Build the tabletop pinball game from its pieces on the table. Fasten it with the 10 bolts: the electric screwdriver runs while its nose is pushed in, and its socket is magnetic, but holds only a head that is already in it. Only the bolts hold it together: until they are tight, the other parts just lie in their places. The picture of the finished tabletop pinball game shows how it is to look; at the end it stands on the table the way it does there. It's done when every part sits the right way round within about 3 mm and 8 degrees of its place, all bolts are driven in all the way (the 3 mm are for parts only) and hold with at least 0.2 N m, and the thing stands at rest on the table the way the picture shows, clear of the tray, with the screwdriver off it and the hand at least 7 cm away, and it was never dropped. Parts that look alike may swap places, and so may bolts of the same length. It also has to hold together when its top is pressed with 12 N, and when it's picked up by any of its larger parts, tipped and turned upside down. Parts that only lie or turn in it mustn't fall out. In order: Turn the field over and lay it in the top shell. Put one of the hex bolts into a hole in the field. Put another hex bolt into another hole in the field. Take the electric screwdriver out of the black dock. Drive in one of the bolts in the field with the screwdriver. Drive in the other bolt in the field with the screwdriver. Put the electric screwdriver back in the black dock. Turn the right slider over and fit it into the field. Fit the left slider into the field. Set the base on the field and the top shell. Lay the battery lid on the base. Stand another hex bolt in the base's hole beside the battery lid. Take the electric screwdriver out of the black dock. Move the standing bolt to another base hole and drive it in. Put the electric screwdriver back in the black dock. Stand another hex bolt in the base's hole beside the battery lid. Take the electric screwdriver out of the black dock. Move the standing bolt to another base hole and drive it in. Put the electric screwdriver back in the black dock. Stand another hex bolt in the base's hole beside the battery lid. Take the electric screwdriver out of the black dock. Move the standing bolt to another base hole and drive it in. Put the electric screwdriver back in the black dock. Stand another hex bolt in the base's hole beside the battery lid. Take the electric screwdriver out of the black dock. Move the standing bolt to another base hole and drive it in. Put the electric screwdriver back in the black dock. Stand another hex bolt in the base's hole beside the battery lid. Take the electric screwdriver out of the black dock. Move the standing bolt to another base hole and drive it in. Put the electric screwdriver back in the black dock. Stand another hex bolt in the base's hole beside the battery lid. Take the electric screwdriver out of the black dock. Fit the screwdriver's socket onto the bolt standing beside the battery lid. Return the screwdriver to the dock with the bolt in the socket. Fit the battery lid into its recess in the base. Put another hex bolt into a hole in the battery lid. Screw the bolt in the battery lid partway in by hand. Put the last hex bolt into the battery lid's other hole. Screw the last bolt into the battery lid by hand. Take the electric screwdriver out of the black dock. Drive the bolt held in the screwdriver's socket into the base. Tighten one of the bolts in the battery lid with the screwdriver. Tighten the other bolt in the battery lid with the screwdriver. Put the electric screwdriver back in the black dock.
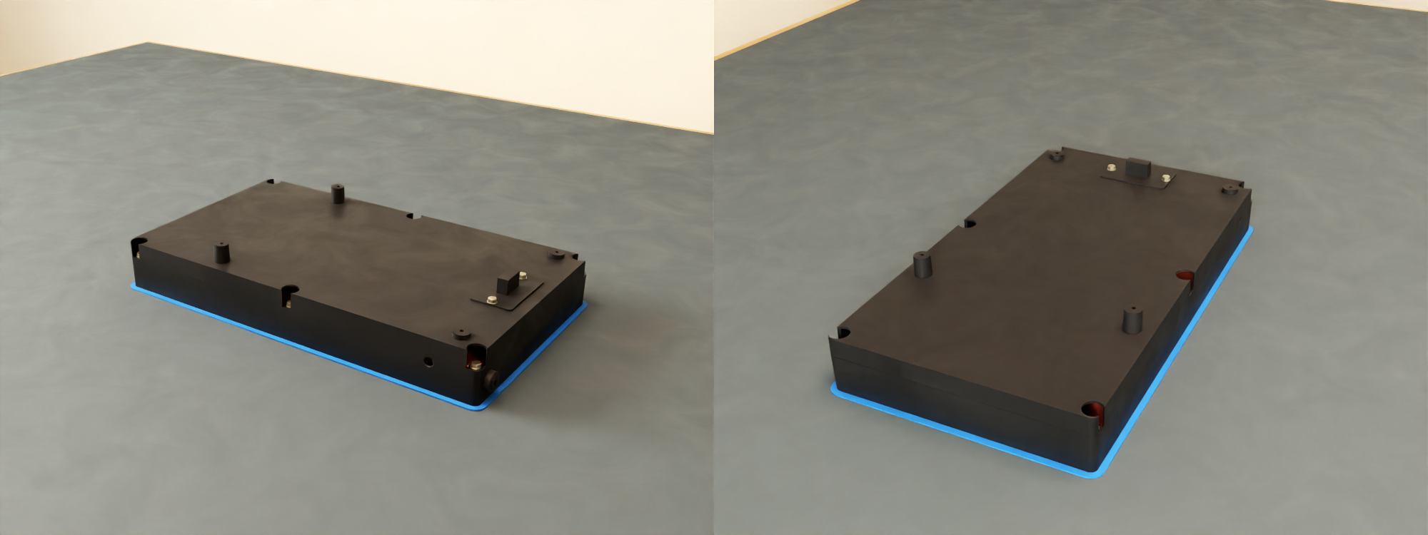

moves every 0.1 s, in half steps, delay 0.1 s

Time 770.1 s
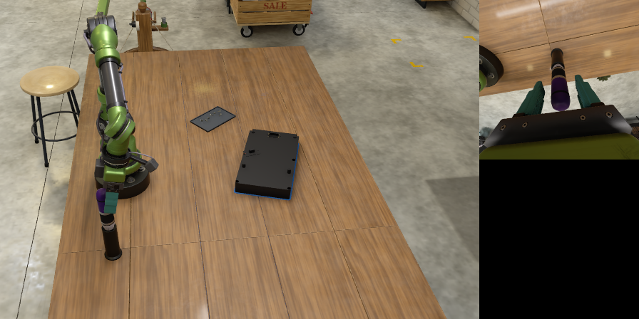C537 R425733514480598497515499401061e415650586

R583454504501486496460
R599484505502474492460
R606510511504468489500
R605524519504466489460
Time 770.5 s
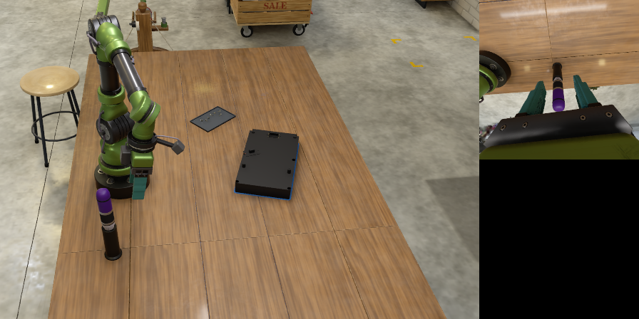C537 R444725516485599495528500404048e417650586

R600528535504464489470
R593528549504464489500
R587526562506464489500
R582524573508464490500
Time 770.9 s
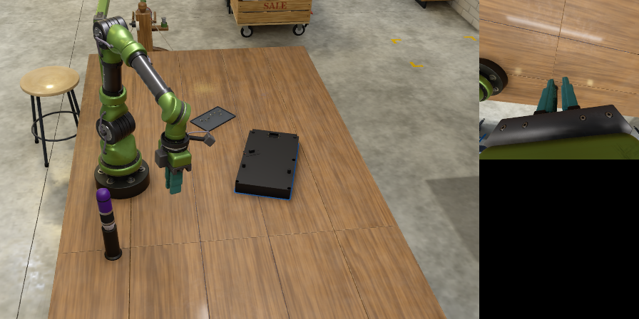C537 R465731524494600496553500415011e421651584

R574522583508464490500
R568518587508464490500
R561516591509464490500
R555514596509464492500
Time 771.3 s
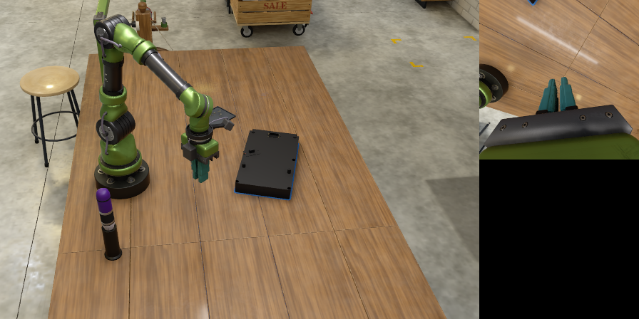C537 R481735543501600501574500433011e422651586

R553514597511466493500
R553514597511466493500
R546514599511464493500
R537510600512462495500
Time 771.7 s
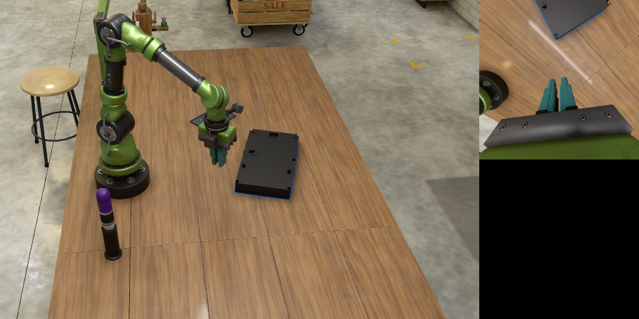C537 R493739565505599509589500455011e424651587

R521506604512464495500
R507502609512464495500
R498500611511464497500
R495502612513464500500
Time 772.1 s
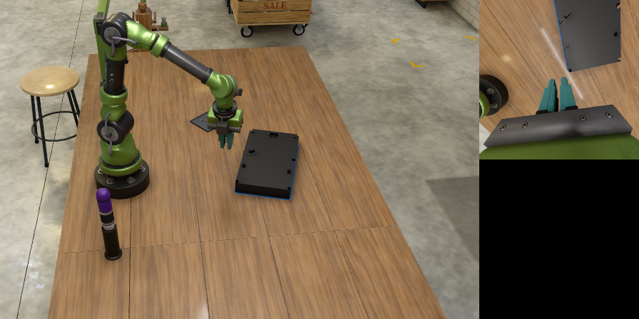C537 R496740588504598519598499482011e424651589

R493500613513464500500
R491500613513464500500
R488502610513464500500
R479508609512464502500
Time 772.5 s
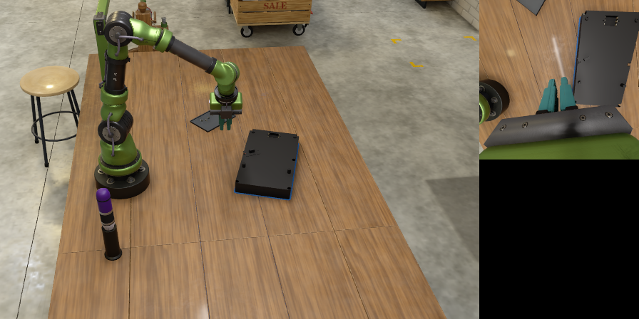C537 R494740613497596528600500510011e425651591

R470516606512464502500
R460524603511466504500
R460532598511466504500
R465540594511468504500
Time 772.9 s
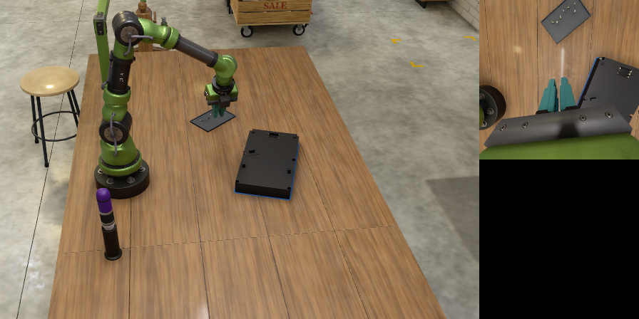C537 R487744636487593533593500536011e430652593

R473550590510472503500
R480558588507476504500
R485560586507478504500
R488558582508480502500
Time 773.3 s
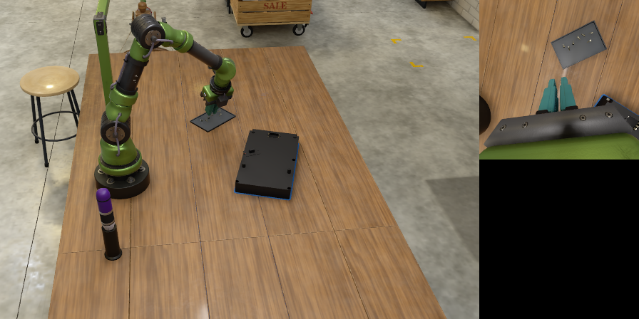C537 R481756656476591535583501555011e443656598

R489554574506482502500
R490552564504486501500
R495548547504490501500
R499544529502494501500
